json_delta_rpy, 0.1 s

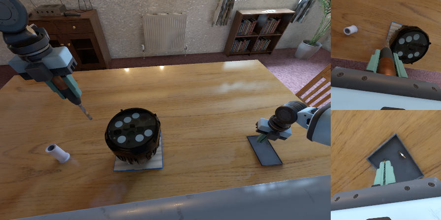R 420 -496 33, 2 1 -100, -48 -88 -1, 2. L 482 226 354, 2 -8 -100, 0 -100 8, 30. Base. Camera 147 -9 628, 65 -8 -75, -12 -99 0

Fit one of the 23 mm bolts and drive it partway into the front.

{"right": {"position": {"x": 1.2, "y": 15.3, "z": 10.8}, "rotation": {"roll": 1.0, "pitch": -2.0, "yaw": 4.3}, "grip": 0.00}, "left": {"position": {"x": -4.3, "y": -20.6, "z": -0.2}, "rotation": {"roll": -3.0, "pitch": -0.1, "yaw": 0.0}, "grip": 0.01}}
